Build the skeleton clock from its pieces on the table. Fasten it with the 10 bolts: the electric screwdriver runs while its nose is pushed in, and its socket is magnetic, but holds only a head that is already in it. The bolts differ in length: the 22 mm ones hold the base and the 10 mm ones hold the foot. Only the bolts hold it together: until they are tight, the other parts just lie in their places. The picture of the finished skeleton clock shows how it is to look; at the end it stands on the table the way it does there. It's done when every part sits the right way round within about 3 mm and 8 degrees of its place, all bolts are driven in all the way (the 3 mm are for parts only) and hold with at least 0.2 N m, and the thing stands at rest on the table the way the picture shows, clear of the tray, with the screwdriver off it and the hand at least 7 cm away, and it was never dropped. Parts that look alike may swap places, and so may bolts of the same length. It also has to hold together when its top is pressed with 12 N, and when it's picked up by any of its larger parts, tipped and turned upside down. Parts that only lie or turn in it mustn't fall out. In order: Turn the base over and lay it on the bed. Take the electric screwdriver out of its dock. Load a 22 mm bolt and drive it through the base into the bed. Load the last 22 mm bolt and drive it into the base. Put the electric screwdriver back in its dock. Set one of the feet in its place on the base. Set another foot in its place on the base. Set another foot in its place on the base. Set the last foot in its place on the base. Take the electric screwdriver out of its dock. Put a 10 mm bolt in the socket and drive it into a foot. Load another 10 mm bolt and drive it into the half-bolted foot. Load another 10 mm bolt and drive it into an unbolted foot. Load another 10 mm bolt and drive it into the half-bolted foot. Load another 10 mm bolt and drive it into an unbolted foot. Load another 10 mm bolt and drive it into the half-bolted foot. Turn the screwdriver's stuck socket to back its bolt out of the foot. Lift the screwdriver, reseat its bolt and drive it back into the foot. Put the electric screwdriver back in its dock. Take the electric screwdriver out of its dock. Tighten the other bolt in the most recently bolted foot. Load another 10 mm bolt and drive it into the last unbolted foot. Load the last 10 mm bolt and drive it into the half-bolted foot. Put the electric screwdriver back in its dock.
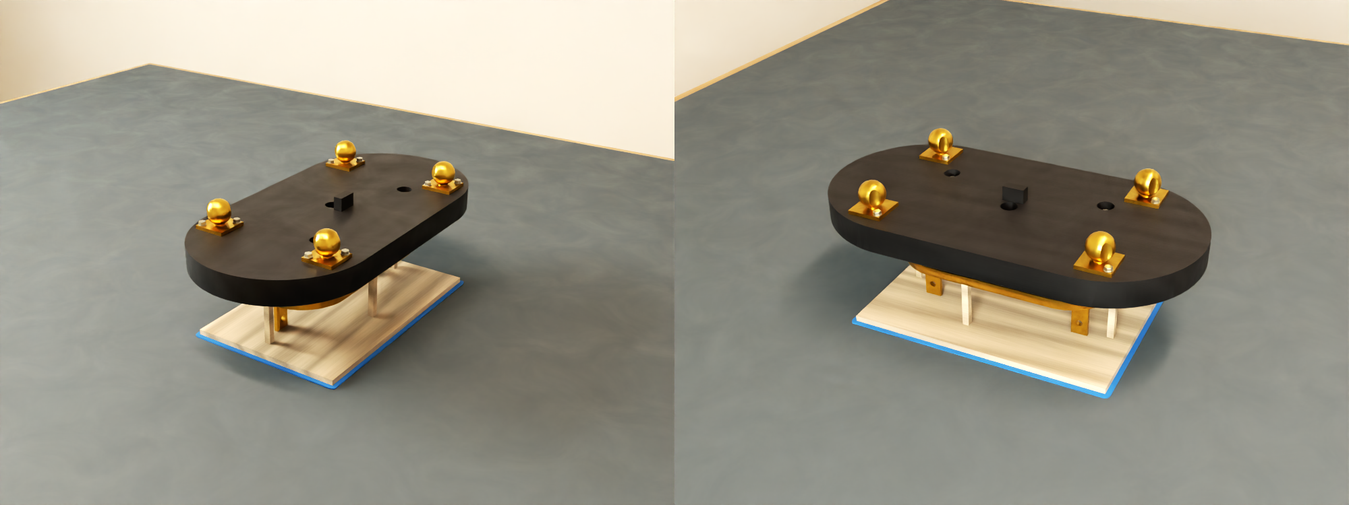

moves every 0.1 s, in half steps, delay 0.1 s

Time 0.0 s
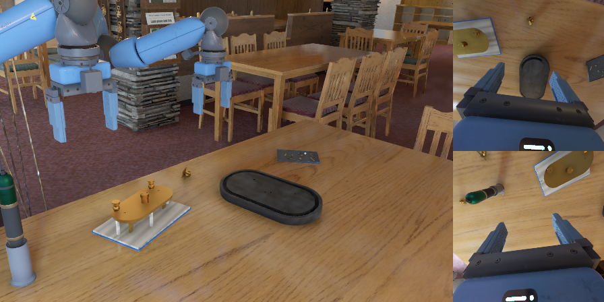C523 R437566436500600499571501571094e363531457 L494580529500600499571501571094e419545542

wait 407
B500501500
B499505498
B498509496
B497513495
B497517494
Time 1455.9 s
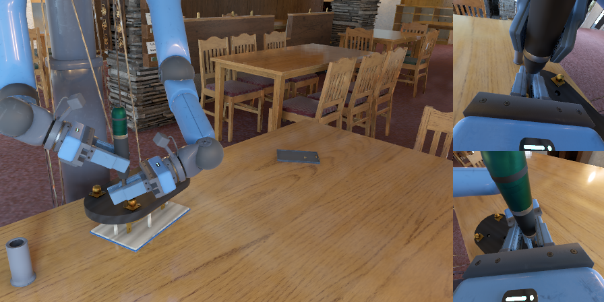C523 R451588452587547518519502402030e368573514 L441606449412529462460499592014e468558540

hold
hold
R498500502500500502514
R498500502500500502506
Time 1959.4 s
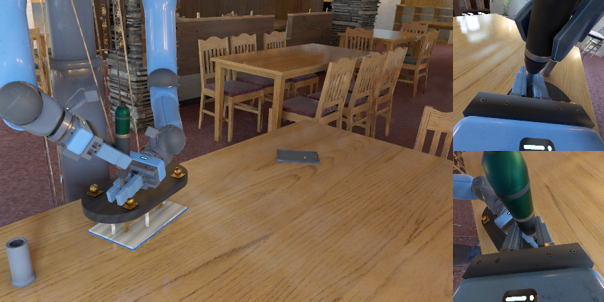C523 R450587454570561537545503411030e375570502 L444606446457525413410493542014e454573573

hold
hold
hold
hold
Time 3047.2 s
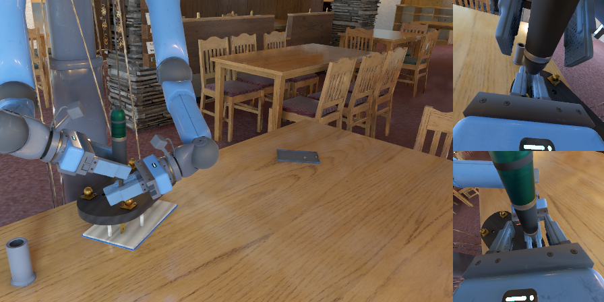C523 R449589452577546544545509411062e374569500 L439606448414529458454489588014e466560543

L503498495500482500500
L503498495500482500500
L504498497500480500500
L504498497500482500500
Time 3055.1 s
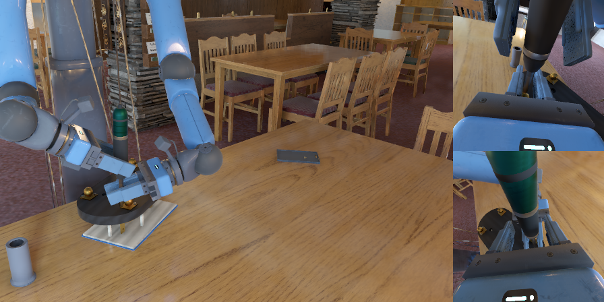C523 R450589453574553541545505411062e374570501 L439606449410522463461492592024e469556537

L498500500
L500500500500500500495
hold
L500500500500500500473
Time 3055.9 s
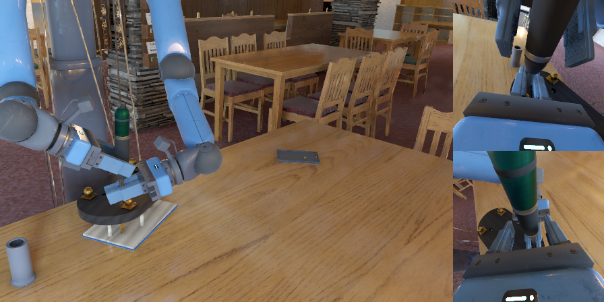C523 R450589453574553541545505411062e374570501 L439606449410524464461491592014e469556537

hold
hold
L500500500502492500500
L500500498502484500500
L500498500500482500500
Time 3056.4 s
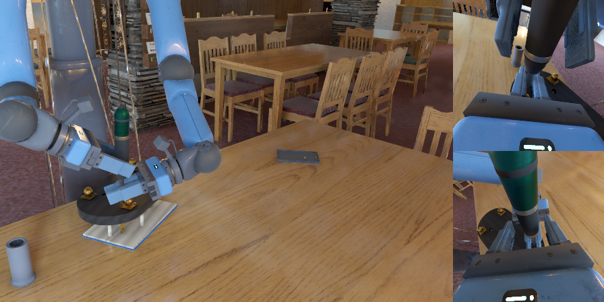C523 R450589453574553541545506411062e374570501 L439606449412525460457491590014e468557539

L502498500500482502500
L504498497502480502500
L504498497502480500500
R498498502 L504498499500480500500
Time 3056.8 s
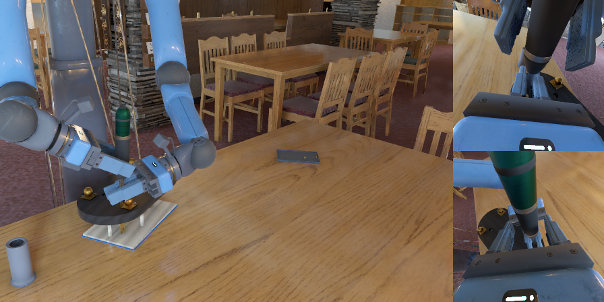C523 R450589453574553541545506411062e374570501 L440606448418525448445490583014e465563548

L504498499500480500500
L504498499502480500500
L504498497502480500500
L504498497500480500500
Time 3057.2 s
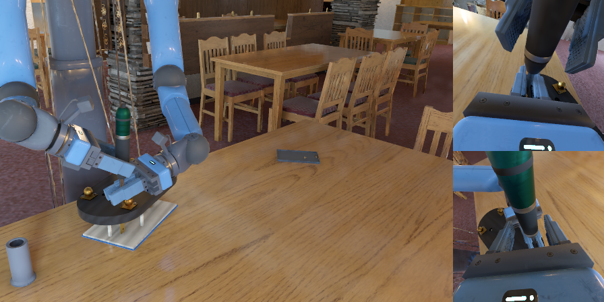C523 R450589453574553541545506411062e374570501 L441606447427525437433490574014e461567556

L504500499500480500500
L504500499500482500500
L504500499502482502500
L504500499502480502500
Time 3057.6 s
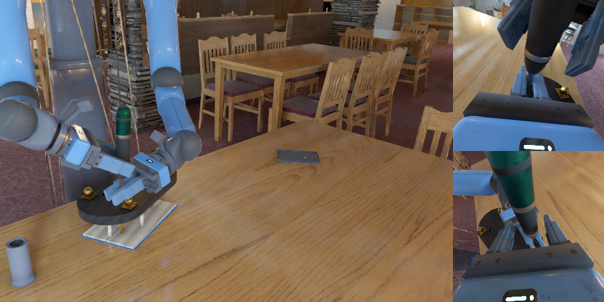C523 R450589453574553541545505411062e374570501 L442606446436525427423491564014e459570562

L504500497502480500500
L504500499500482500500
L504500499500480500500
L504500499502480502500
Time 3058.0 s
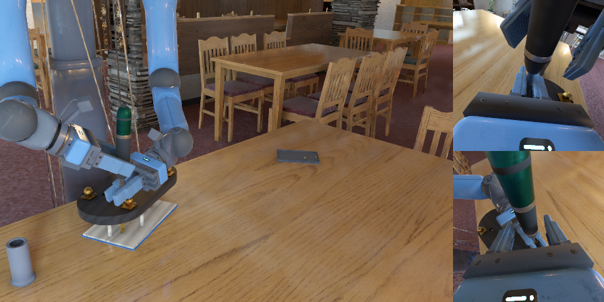C523 R450589453574553541545505411062e374570501 L443606445448525418415490551014e456571568

L504502501502482502500
L502502502500490500500
hold
hold
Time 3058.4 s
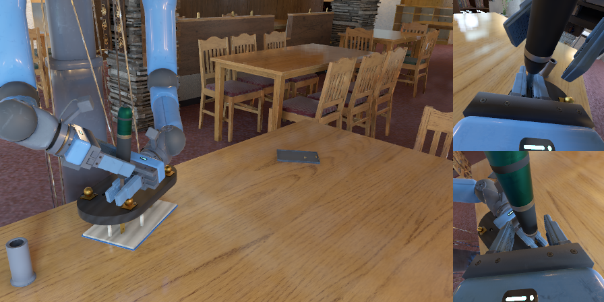C523 R450589453574553541545505411062e374570501 L443606445457525413410490542014e454572572

hold
hold
hold
hold
L498502502502498502515
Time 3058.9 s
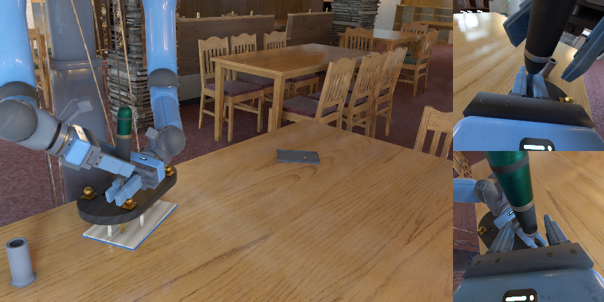C523 R450589453574553541545505411062e374570501 L443606445457525413410490542014e454572572

L498502502502498502510
hold
L498502502500502500500
hold
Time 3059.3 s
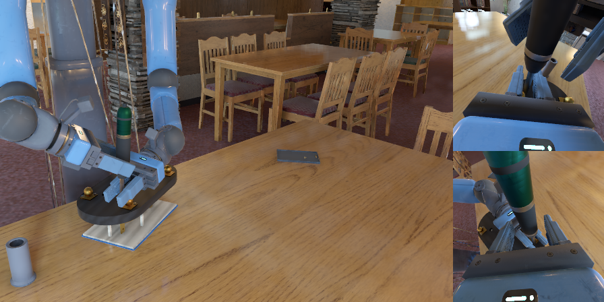C523 R450589453574553541545505411062e374570501 L443606445457526413410489541029e454573572

L500498500
R500500500498500500500
hold
R500500502498500500500 L498500500500506500500
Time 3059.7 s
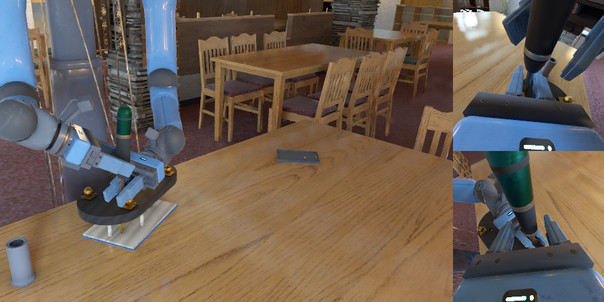C523 R450589453574553541545505411062e374570502 L443606445457525414410489542024e454572572

R499500504498500500500 L494500503498518500500
R498500502498500500500 L495500505498528500500
R498498502498500498500 L495498505498532500500
R500498502498500498500 L495498505498532500500
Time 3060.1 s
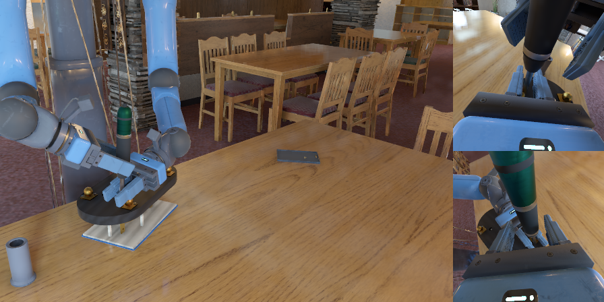C523 R450589454574554540545504411062e374570502 L442606446447524419416490553024e456572568

L493498505496532501500
L495498505496532499500
L495498507498532498500
L495498507498532500500
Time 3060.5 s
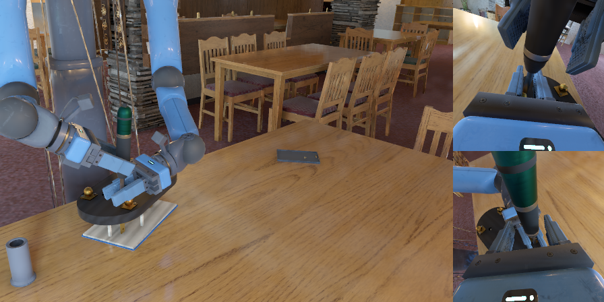C523 R450589454575554539545503411062e374570503 L441606447429522434431492572024e460568558

L495500507498532500500
L497500507498532500500
L497498509498532500500
L497496509498526500500
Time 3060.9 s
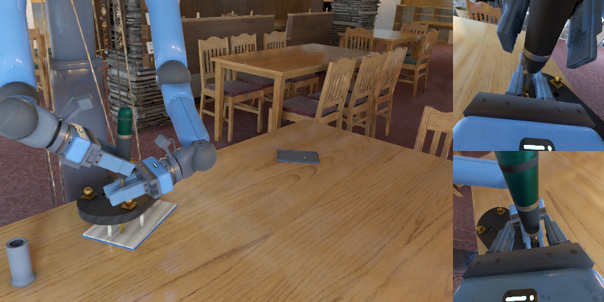C523 R450589454575554539545503411062e374570503 L440606448415521452450494586024e466561545

hold
L498500502500504498500
hold
hold
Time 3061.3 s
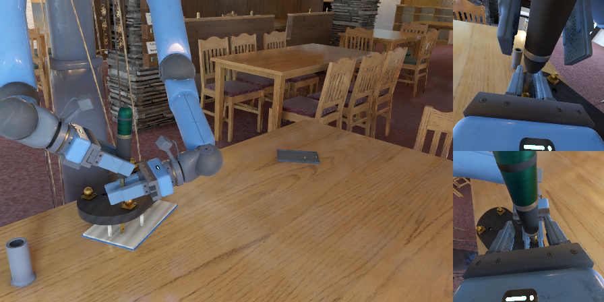C523 R450589454575554539545503411062e374570503 L440606449410521462460495592024e469556538

hold
hold
hold
hold
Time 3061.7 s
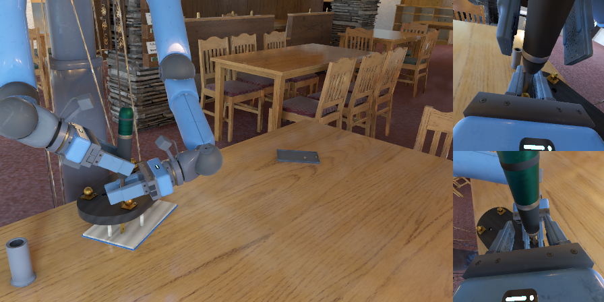C523 R450589454575554539545503411062e374570503 L440605449410521462461495592024e469556538

hold
hold
hold
hold
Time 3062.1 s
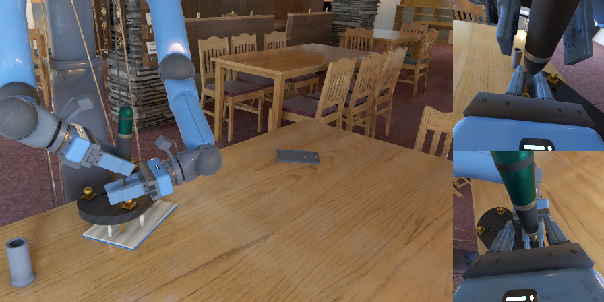C523 R450589454575554539545503411062e374570503 L440605449410521462461495592024e469556538

hold
hold
hold
hold
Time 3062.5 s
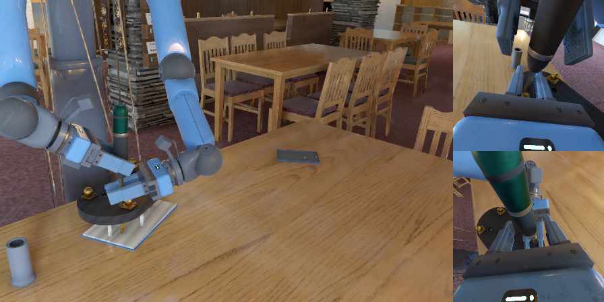C523 R450589454575554539545503411062e374570503 L440606449410521462461495592024e469556538

hold
hold
hold
hold
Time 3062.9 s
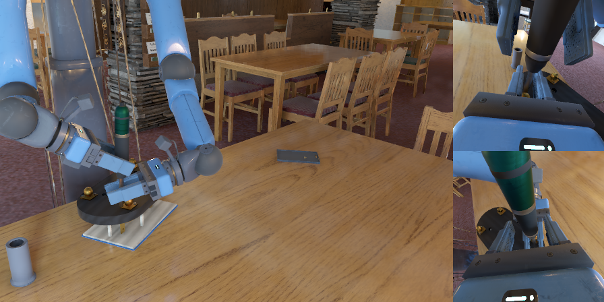C523 R450589454575554539545503411062e374570503 L440605449410521462461495592024e469556538

hold
hold
hold
hold
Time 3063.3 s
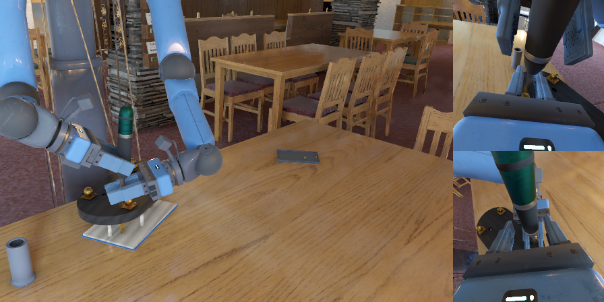C523 R450589454575554539545503411062e374570503 L440605449410521462461495592024e469556538

hold
hold
hold
hold
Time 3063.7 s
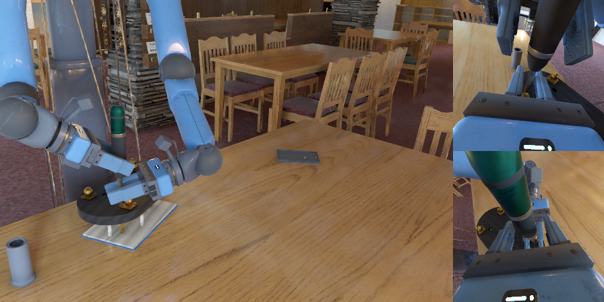C523 R450589454575554539545503411062e374570503 L440605449410521462461495592024e469556538

hold
hold
hold
hold
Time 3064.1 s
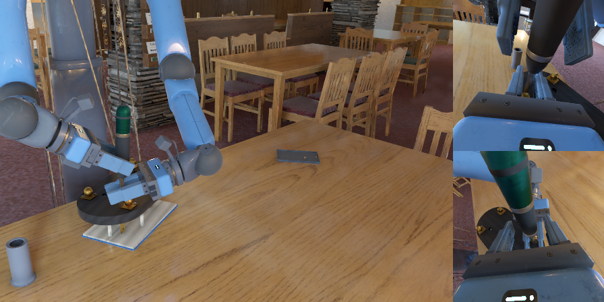C523 R450589454575554539545503411062e374570503 L440605449410521462461495592024e469556538

hold
hold
hold
hold
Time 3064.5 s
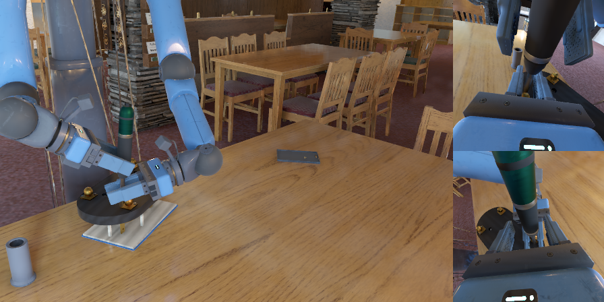C523 R450589454575554539545503411062e374570503 L440605449410521462461495592024e469556538

hold
hold
L500498500500500500503
L500500500502500500500
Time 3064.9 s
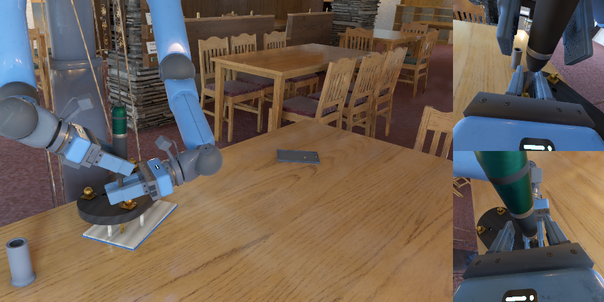C523 R450589454575554539545503411062e374570503 L440605449410521462461495592024e469556538

L500500500504500501500
L500500500504500501500
L500500500502500500503
L500500500500500498503
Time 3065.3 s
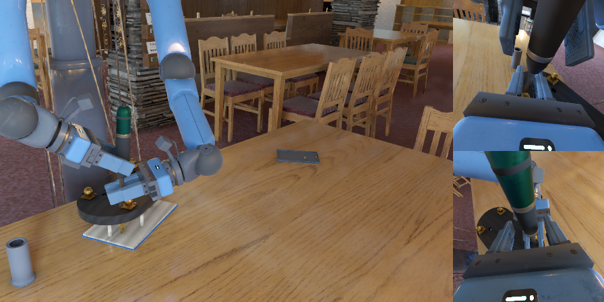C523 R450589454575554539545503411062e374570503 L440606449410521463461493592024e469556537

L500500502500500500473
hold
L500498500
hold
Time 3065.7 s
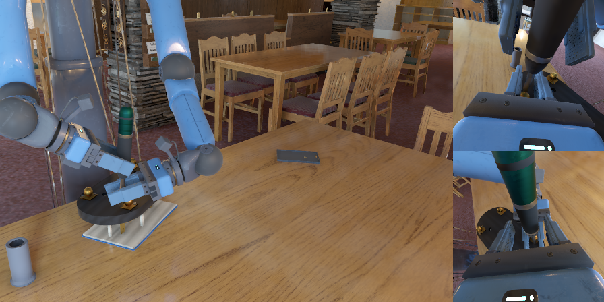C523 R450589454575554539545503411062e374570503 L440606449410521463461493592020e469556538

hold
hold
hold
L500500500502494500500
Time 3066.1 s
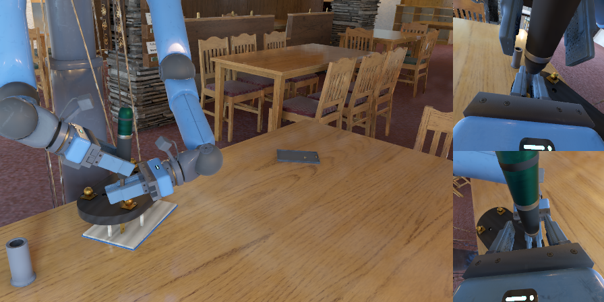C523 R450589454575554539545503411062e374570503 L440606449410522463460493592014e469556538

L500500498502486500500
L502498498500482502500
L502498498500482502500
L500498498502482502500
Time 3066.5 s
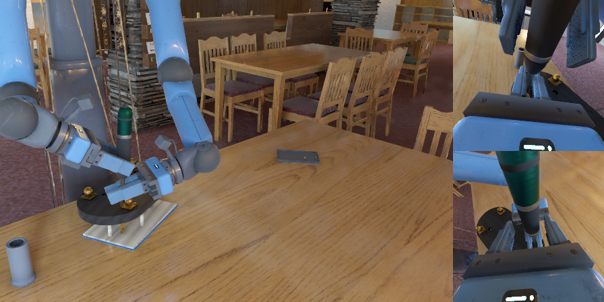C523 R450589454575554539545503411062e374570503 L440606448413522455453493588014e467560543

L502500498502480502500
L502500498500480502500
L502500500500480502500
L502500500502480502500
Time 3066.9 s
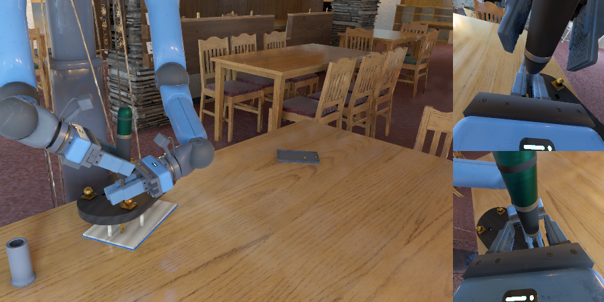C523 R450589454575554539545503411062e374570503 L440606447421522443441493580014e463565551

L502500500502480502500
L502500500502482502500
L502500500502482502500
L502500500502480502500
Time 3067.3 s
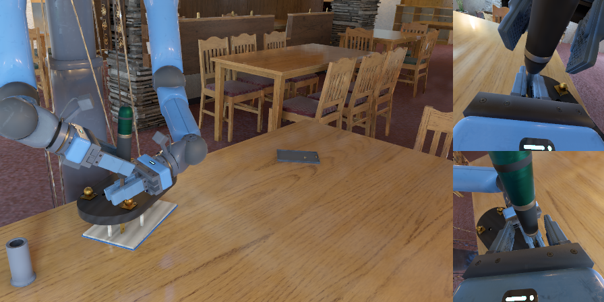C523 R450589454575554539545503411062e374570503 L441606447430522432430493571014e460568559

L502500500502480502500
L504500499502480502500
L504500499502482502500
L504500499502480502500
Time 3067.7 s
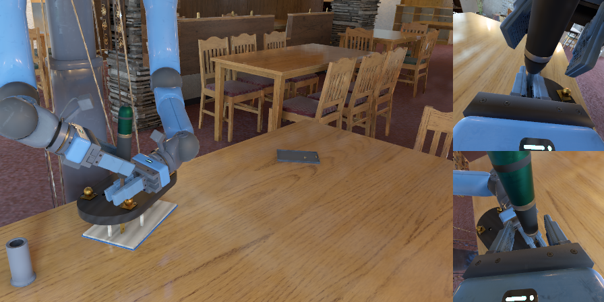C523 R450589454575554539545503411062e374570503 L442606446440522423420492560014e457571565

L504500499502480502500
L504500501502480502500
L504502501500482502500
L502502502500488502500
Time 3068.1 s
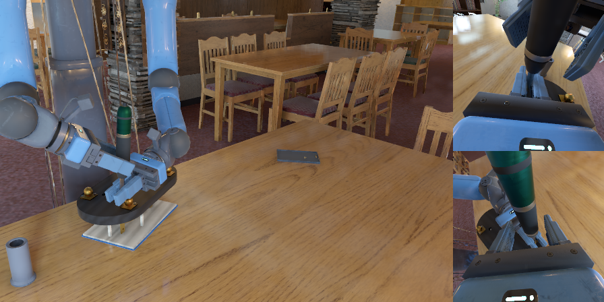C523 R450589454575554539545503411062e374570503 L443606445452523415412492547014e455572570

hold
L500502502502498502500
hold
hold
